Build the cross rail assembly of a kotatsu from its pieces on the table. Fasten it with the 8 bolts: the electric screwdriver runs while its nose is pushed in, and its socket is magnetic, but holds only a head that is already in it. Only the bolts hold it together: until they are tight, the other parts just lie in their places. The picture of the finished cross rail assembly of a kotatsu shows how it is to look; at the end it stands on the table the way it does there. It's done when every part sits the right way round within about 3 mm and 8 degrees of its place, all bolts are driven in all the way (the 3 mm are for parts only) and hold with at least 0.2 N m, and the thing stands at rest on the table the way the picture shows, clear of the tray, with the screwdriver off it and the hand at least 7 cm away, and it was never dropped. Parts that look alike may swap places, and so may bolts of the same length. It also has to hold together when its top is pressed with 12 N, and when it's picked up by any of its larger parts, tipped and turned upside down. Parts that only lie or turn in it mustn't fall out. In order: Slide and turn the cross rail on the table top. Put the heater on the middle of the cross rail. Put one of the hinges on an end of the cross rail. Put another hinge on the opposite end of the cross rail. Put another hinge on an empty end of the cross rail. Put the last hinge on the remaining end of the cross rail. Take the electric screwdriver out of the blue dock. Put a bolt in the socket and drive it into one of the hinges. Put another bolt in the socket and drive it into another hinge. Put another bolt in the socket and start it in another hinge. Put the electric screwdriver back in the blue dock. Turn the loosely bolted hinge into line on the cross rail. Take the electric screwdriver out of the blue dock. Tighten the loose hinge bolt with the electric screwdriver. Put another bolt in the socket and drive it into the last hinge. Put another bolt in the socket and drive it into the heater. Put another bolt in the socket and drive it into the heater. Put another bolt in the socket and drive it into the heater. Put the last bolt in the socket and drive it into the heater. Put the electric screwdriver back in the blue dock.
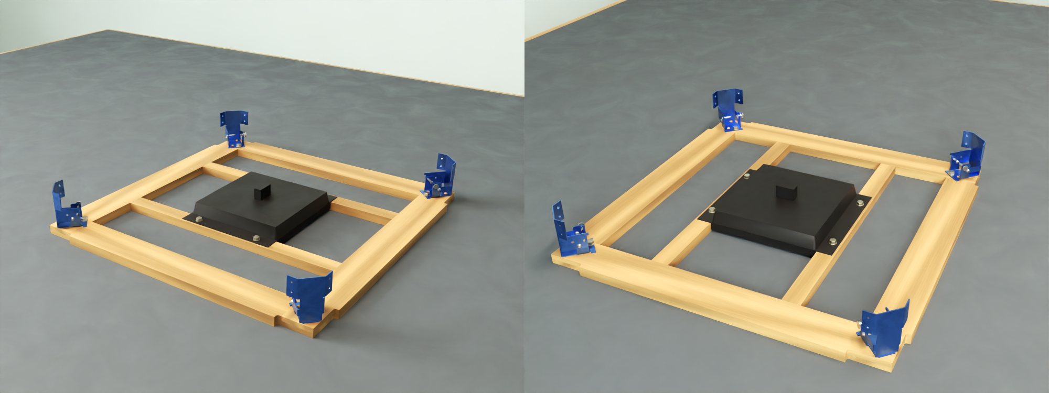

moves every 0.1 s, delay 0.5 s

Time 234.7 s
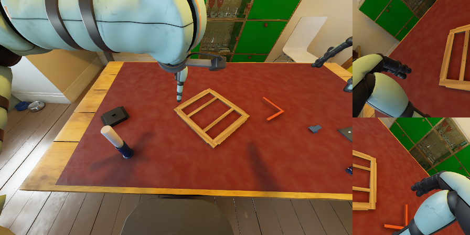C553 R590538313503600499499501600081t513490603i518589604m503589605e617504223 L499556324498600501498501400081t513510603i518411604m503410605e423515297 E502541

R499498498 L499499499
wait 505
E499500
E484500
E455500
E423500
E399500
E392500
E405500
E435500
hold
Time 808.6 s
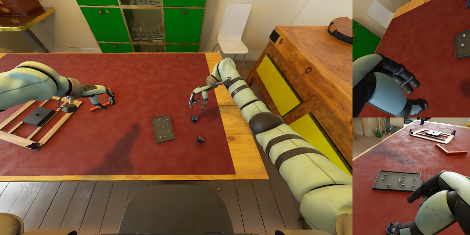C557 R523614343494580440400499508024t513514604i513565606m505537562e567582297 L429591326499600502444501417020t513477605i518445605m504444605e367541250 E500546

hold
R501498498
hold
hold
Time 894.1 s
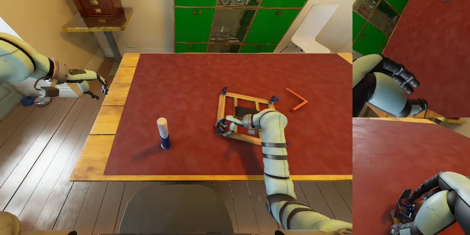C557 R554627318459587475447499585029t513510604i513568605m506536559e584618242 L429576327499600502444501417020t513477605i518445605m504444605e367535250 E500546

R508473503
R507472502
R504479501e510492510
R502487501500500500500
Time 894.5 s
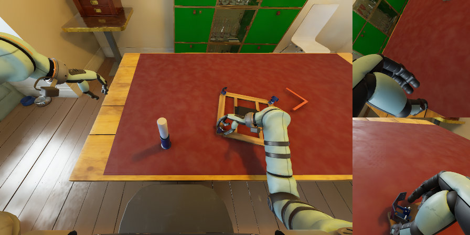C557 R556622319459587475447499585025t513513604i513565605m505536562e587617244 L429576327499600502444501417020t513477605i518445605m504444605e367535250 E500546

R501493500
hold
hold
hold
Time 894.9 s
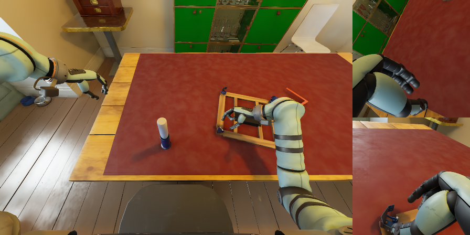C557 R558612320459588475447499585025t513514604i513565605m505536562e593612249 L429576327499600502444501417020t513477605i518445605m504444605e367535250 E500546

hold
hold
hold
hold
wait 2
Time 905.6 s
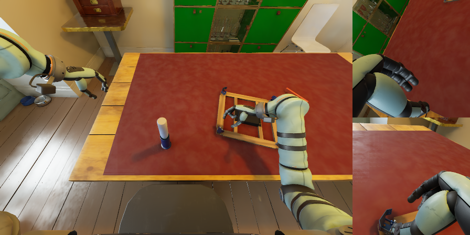C557 R559610320459588475447499585025t513514604i513565605m505536562e594612249 L431573326503600500444501417039t513486605i518435605m503435605e367535250 E500546

L520506490486498477500
L520506490486498477500
L520506490486499477500
L521507490486499477500
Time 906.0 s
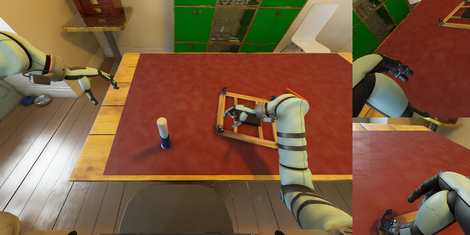C557 R559610320459588475447499585025t513514604i513565605m505536562e594612249 L439573323533593482446503416081t513507604i518414605m503413605e367538251 E500546

L522508490486499477500e504541502
L522508489486499478500e507552499
L522508488486499478500e511558496
L522508489486498477500e516561493
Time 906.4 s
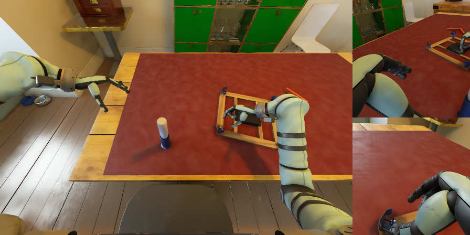C557 R559610320459588475447499585025t513514604i513565605m505536562e594612249 L449575319563569465449503414081t513510603i518411604m503411605e367547252 E500546

L525511488487498478500e522561490
L528517485488499481500e528560486
L528520483492500487500
L527520484497500495500
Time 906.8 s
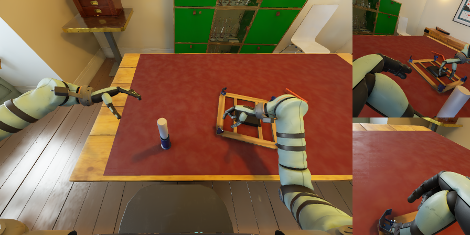C557 R559611320459588475447499585025t513514604i513565605m505536562e594612249 L459579315582535455451502413081t513510603i518411604m503411605e369569252 E500546

L526516485
L525510486
L524506486
L524504486
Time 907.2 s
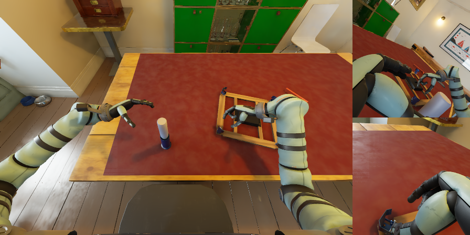C557 R559611320459588475447499585025t513514604i513565605m505536562e594612249 L470585309588503453453501412081t513510603i518411604m503411605e380593246 E500546

L521503488
R500499499 L516502491
L510500494
L504499497
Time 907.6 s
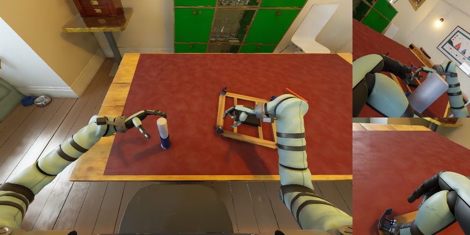C557 R559611320459588475447499585025t513514604i513565605m505536562e594612249 L482591303588502453453500412081t513510603i518411604m503411605e384598246 E500546

hold
hold
hold
hold
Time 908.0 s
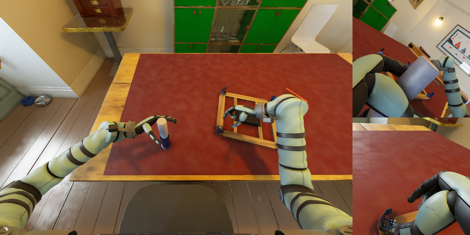C557 R559611320459588475447499585025t513514604i513565605m505536562e594612249 L489592299588502453453500412081t513510603i518411604m503411605e386600247 E500546

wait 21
L502499497
L505499496
L507498495
L507498495
L507499494
L507499494500500499500
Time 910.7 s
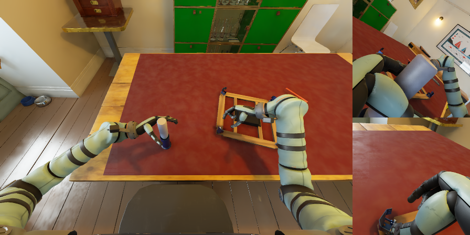C557 R559611320459588475447499585025t513514604i513565605m505536562e594612249 L490593299588502453453500412081t513510603i518411604m503411605e386600247 E500546

L504498496
hold
L500499499
hold
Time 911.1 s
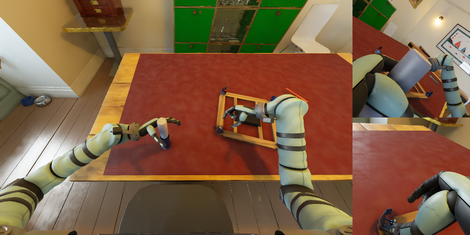C557 R559611320459588475447499585025t513514604i513565605m505536562e594612249 L493593297588502453453500412081t513510603i518411604m503411605e387601248 E500546

hold
hold
Lt502494502i500517503m500506501
Lt509471503i499545493m500530495
Lt512449495i499555468m501553471
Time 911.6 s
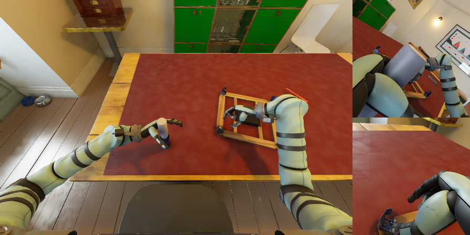C557 R559611320459588475447499585025t513514604i513565605m505536562e594612249 L494592296588501453453501412081t513510603i518411604m503411605e388601248 E500546

Lt512445485i499536450m501548452
Lt509459481i500512455
Lt503481487m500505475
Lt503490490m500500485
Lt501492492i500497487m500499485
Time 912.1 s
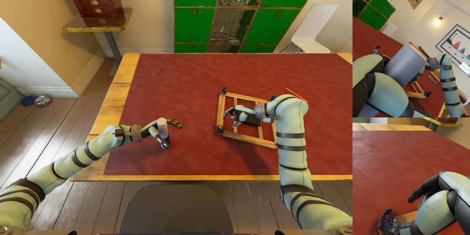C557 R559611320459588475447499585025t513514604i513565605m505536562e594612249 L494592296588501453453501412028t520487606i517453599m504440600e388601248 E500546

Lt501492493i500496486m500499484
Lt501494495i500495485m500498483
Lt501495496i501494484m500497483
Lt501494496i501493484m500496482
